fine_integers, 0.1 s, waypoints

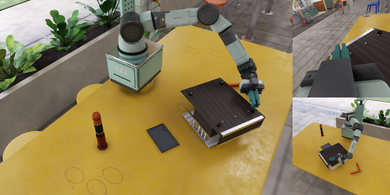R 652 9 183, 49 -85 -19, -87 -50 -2, 6. Camera 673 -879 911, -42 60 -68, 82 57 0
65220,873,18286,17504,-10300,14615,619

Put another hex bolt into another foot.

65198,808,17702,17469,-10237,14699,19
